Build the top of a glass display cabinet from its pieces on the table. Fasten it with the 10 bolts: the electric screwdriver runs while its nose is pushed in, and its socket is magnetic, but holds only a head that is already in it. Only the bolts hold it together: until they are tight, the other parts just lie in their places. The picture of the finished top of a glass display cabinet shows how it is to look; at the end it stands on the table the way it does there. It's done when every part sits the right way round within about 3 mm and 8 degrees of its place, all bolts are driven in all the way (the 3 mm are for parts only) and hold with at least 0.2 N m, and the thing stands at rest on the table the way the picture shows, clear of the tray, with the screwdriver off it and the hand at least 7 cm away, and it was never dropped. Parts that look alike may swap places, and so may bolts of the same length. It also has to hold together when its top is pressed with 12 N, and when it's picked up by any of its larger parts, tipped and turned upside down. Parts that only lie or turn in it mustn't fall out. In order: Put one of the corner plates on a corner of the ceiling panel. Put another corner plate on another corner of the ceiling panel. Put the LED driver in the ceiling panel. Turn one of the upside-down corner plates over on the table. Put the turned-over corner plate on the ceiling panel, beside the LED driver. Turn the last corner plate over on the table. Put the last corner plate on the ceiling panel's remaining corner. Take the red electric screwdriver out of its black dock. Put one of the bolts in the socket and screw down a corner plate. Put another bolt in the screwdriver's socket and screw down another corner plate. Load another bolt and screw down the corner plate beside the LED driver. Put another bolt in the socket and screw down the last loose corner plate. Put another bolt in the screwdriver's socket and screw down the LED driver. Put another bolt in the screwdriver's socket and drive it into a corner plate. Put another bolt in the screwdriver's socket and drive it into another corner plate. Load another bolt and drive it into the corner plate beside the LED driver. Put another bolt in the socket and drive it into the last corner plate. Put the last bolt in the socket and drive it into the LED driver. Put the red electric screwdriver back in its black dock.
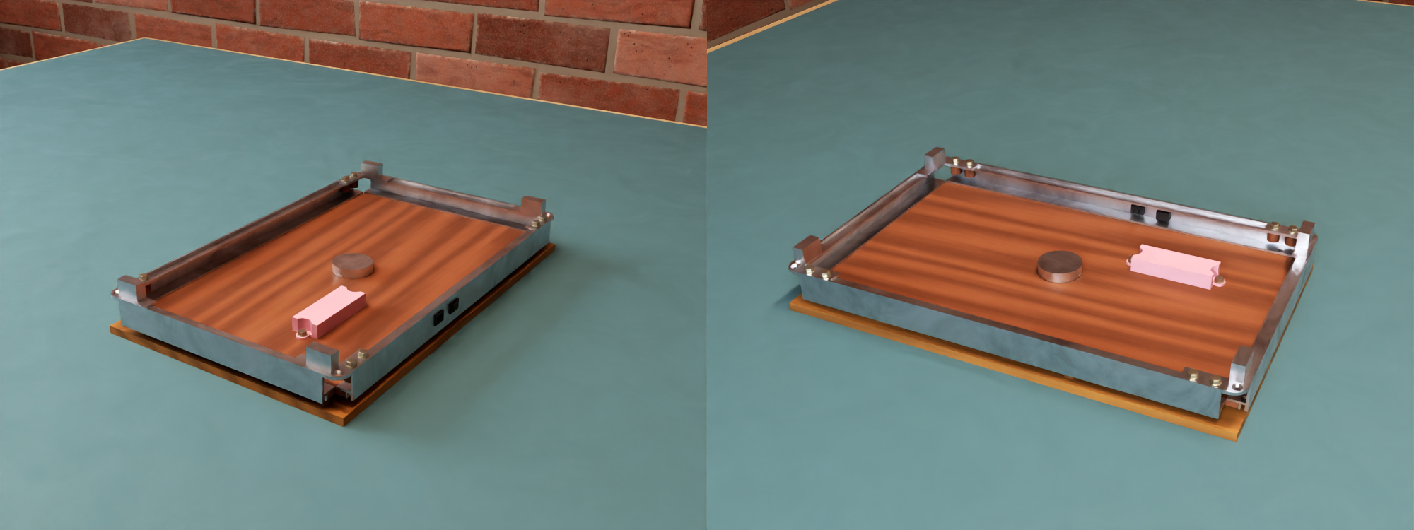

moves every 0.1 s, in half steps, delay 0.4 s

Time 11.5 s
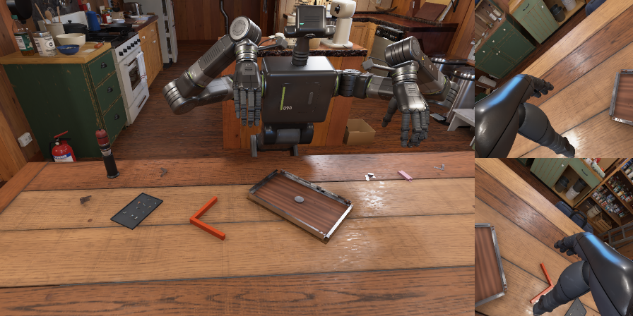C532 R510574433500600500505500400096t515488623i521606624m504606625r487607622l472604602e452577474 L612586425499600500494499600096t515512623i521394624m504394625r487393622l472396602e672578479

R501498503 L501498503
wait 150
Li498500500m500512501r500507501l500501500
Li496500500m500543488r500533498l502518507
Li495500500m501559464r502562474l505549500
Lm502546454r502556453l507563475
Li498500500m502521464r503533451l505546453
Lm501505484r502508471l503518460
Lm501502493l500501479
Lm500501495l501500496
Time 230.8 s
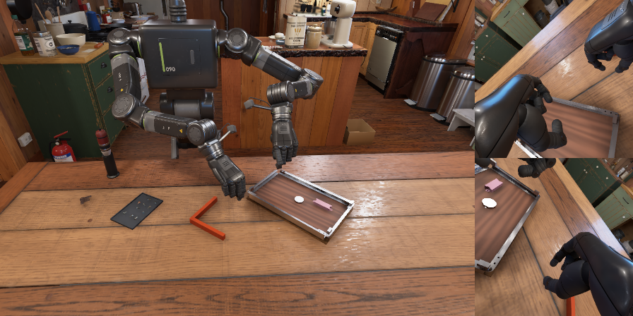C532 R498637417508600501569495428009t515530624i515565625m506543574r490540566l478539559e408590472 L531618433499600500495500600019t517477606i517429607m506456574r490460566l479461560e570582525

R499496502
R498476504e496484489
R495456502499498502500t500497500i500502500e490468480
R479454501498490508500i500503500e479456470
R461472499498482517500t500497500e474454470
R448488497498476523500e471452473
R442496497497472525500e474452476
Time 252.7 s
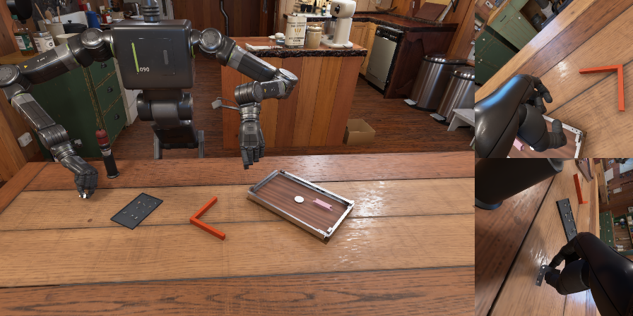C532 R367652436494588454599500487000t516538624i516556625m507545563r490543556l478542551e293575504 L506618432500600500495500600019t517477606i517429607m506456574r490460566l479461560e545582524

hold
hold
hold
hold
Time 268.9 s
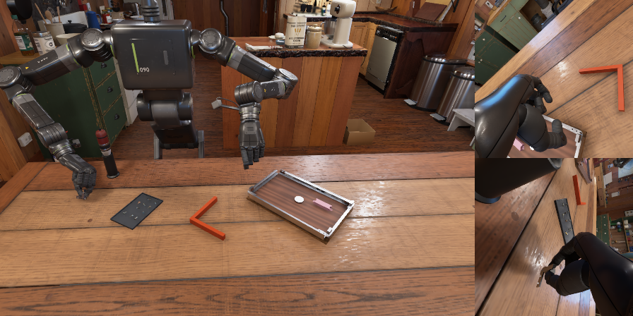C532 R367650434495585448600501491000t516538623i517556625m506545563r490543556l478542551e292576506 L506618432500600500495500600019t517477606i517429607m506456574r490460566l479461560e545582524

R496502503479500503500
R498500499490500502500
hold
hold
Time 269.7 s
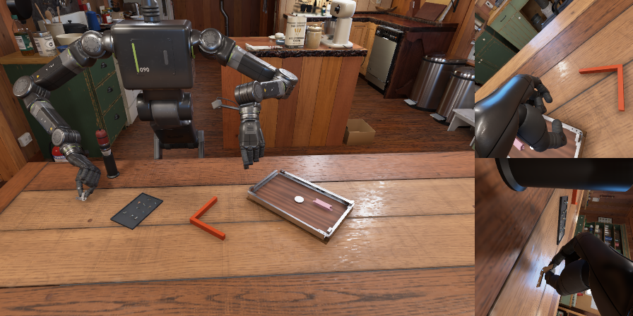C532 R367650435494564423600500492000t516538623i517556625m506545563r490543556l478542551e293589521 L506618433500600500495500600019t517477606i517429607m506456574r490460566l479461560e545582524

R503506504521500499500i500496499m500500501r500500501l500500501
R501500503534500499500r500499501
R499498502538500498500t501503499m500500502
R497500501539500497500t501504499r500499501
R497502501539500497500l501499501
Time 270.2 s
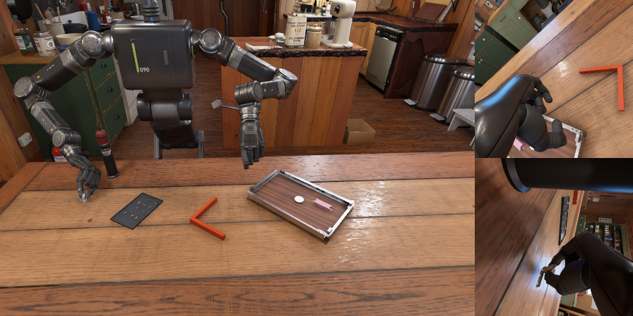C532 R367652435494565424600500492000t516537624i517556625m506545563r490543556l478542551e293590521 L506618433500600500495500600019t517477606i517429607m506456574r490460566l479461560e545582524

R498504499539500497500m500500501r500500501
R500504500539500497500e513464449
R502502501530500497500
R502500501517500497500
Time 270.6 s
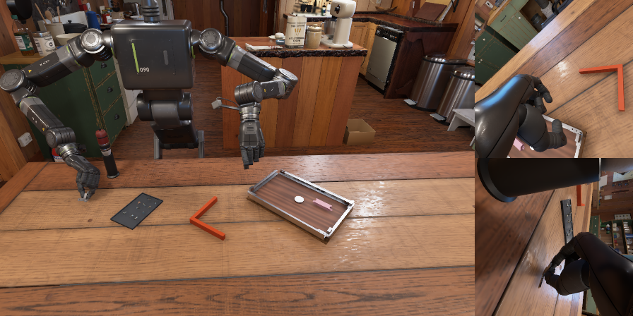C532 R367653436495581441600500492000t516537624i516556625m507545564r490542557l478542552e292579509 L506618432500600500495500600019t517477606i517429607m506456574r490460566l479461560e545582524

hold
Rm500500501
hold
Rt500502500
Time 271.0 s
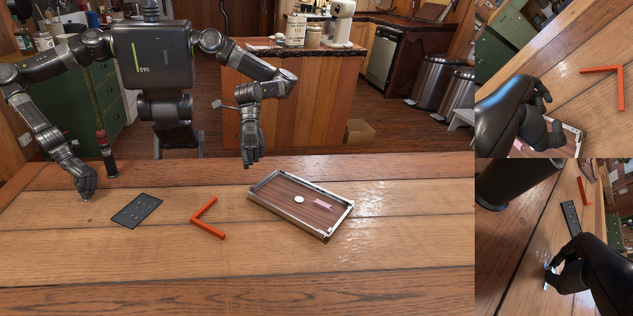C532 R367654437496593463600501492000t516538623i516555625m507545565r490542558l479541553e294572500 L506618432500600500495500600019t517477606i517429607m506456574r490460566l479461560e545582524

Rt500501500i500499500m500500499
Rt500499500i500501500m500500499
Rt500499500i500502500
Rt500498500i500502500
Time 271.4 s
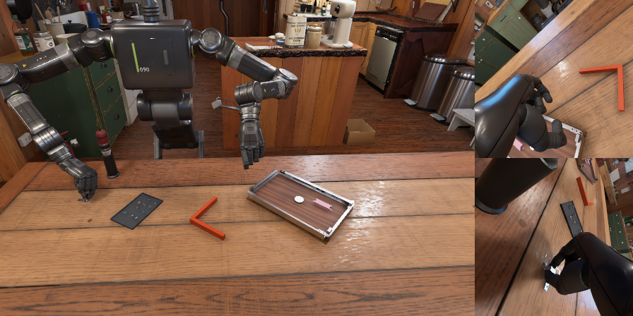C532 R367655437497594465600500492000t516539623i516555625m507545566r490542558l479541553e294572499 L506618432500600500495500600019t517477606i517429607m506456574r490460566l479461560e545582524

Rt500497500i499503500
Rt500494500i499506500m500500501r500500501l500500501
Rt500494500i499507500m500501503r500498503l500499504
Rt499494500m500499507r500498504
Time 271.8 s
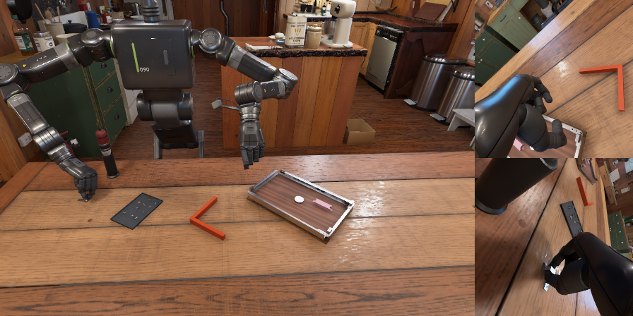C532 R367655437497594465600500492000t516537624i516556625m507545565r490542558l479541553e294572499 L506618432500600500495500600019t517477606i517429607m506456574r490460566l479461560e545582524

Rr500498504l500500503
Ri500502501r500499503l500500502
Rt500499501m499500502r500500502
Rm499500502r500500502l500500502
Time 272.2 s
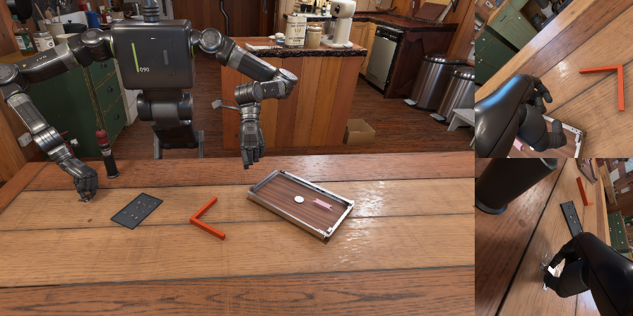C532 R367655437497594465600500492007t516532624i515562625m507545567r490541560l478540555e294572499 L506618432500600500495500600019t517477606i517429607m506456574r490460566l479461560e545582524

Rr500500502
Rr500500502
Rm500500501l501499501
hold
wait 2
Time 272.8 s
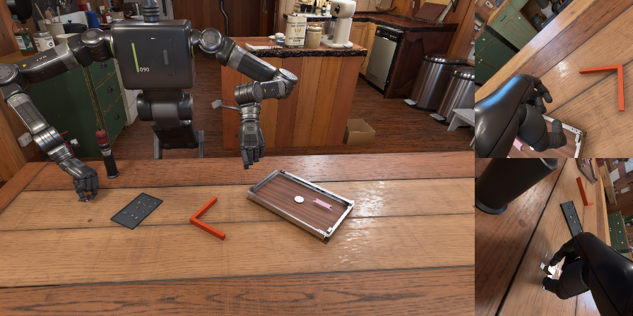C532 R367655437497594465600500492011t515528625i515566626m506543574r490540565l478540559e294572499 L506618432500600500495500600019t517477606i517429607m506456574r490460566l479461560e545582524

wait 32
R500486500
R500466500
R500444500
R499432502
R499430502
R502438501
R502458501
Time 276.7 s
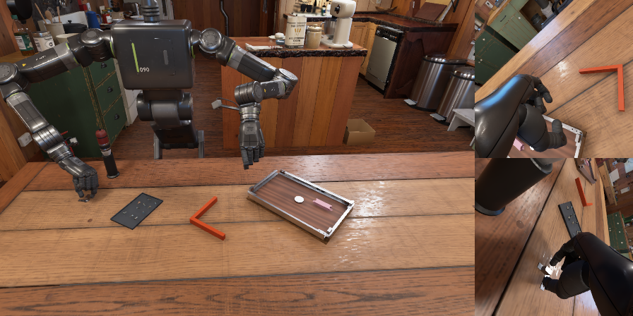C532 R367652437497594465600500492011t515528625i515566626m506543574r490540566l479539560e293571500 L506618432500600500495500600019t517477606i517429607m506456574r490460566l479461560e545582524

R502478501
hold
hold
hold
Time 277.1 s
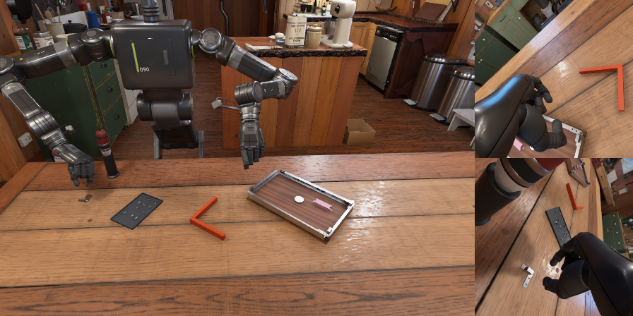C532 R367639437497594465600500492011t515528625i515566626m506543574r490540566l479539560e291566502 L506618432500600500495500600019t517477606i517429607m506456574r490460566l479461560e545582524

hold
R499486502
R499464502
R500450500
R500450500
R500464500
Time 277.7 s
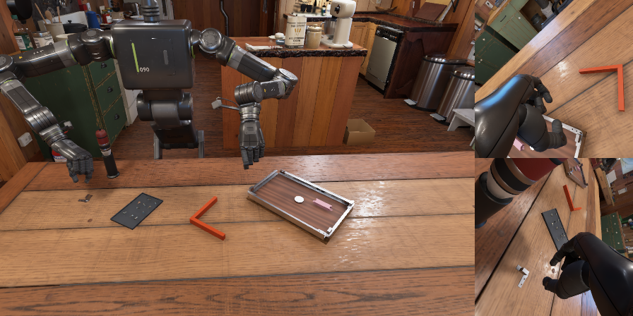C532 R367637437497594465600500492011t515528625i515566626m506543574r490540566l479539560e290565502 L506618432500600500495500600019t517477606i517429607m506456574r490460566l479461560e545582524

R499482502
Re499492497
hold
hold
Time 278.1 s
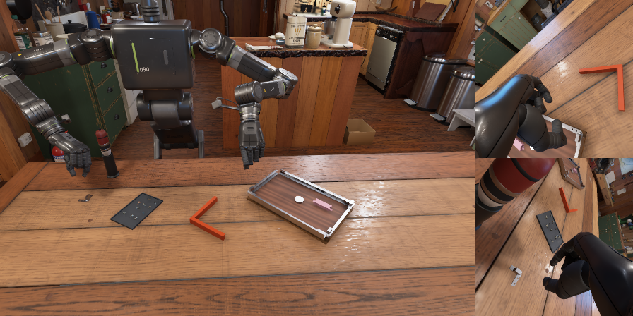C532 R367629437497594465600500492011t515528625i515566626m506543574r490540566l479539560e289562504 L506618432500600500495500600019t517477606i517429607m506456574r490460566l479461560e545582524

hold
hold
B499505500
B498514500
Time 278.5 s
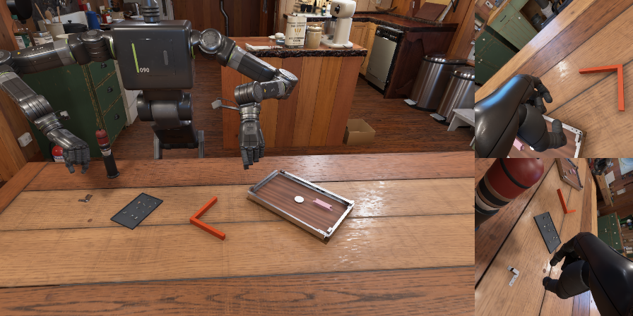C532 R367627437497594465600500492011t515528625i515566626m506543574r490540566l479539560e289561503 L506618432500600500495500600019t517477606i517429607m506456574r490460566l479461560e545582524

B496524500
B494533500
B493541500
B492549500
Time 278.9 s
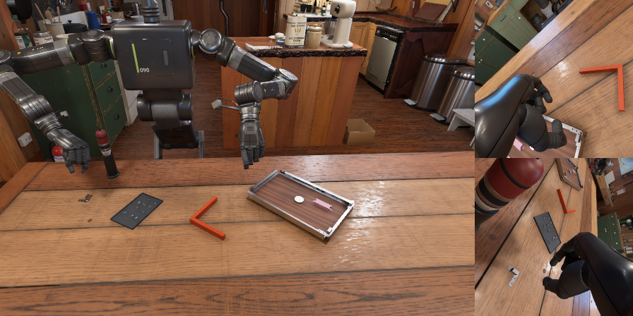C532 R367627437497594465600500492011t515528625i515566626m506543574r490540566l479539560e289561504 L506618432500600500495500600019t517477606i517429607m506456574r490460566l479461560e546582524

B491555500
B490560500
B489564500
B489567501
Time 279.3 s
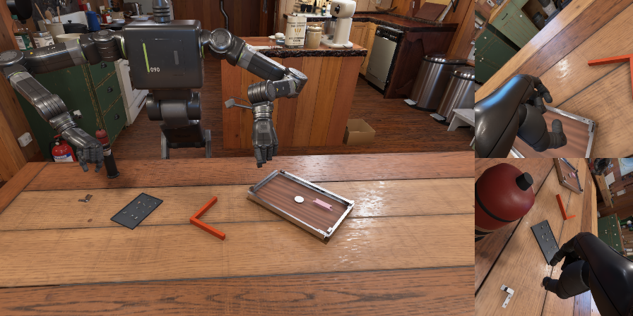C532 R382627441497594465600500492011t515528625i515566626m506543574r490540566l479539560e307561507 L521618436500600500495500600019t517477606i517429607m506456574r490460566l479461560e564582528

B489568501
B489567500
B489567500
B489563500
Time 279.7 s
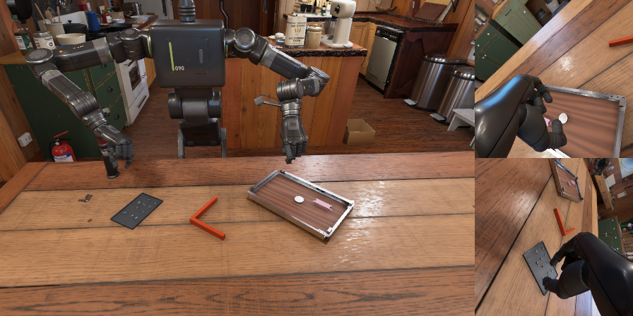C532 R407627447497594465600500492011t515528625i515566626m506543574r490540566l479539560e333561513 L546618442500600500495500600019t517477606i517429607m506456574r490460566l479461560e589582534

B490560500
B491554500
B492547500
B494539500
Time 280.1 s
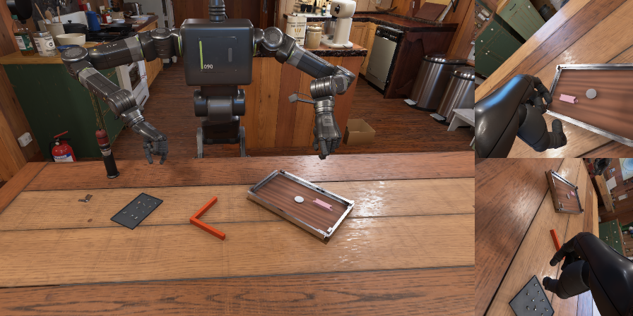C532 R432627452497594465600500492011t515528625i515566626m506543574r490540566l479539560e354561518 L571618447499600500495500600019t517477606i517429607m506456574r490460566l479461560e610582539

B495530500
B496521500
B498512500
hold
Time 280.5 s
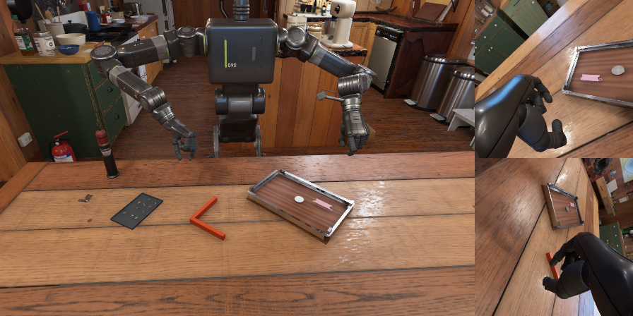C532 R455627457497594465600501492011t515528625i515566626m506543574r490540566l479539560e376561523 L594618453499600500495500600019t517477606i517429607m506456574r490460566l479461560e633582544

hold
hold
hold
hold
